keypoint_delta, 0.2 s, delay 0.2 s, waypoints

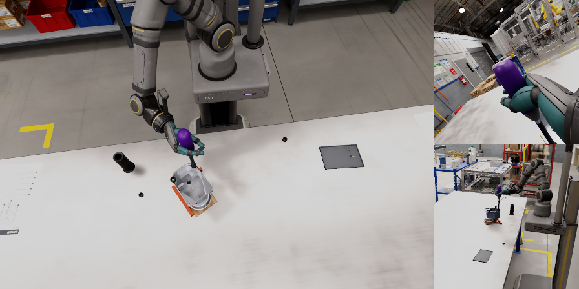R -68 584 302, 97 20 -12, -12 -2 -99, 0, tips 13 43 101, 17 66 106, 3 44 104. Base. Camera 870, -4 89 46, 100 4 0

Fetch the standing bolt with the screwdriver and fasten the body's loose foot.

R501501500499503499499503499t499506498i500499500m501497499 B500499500
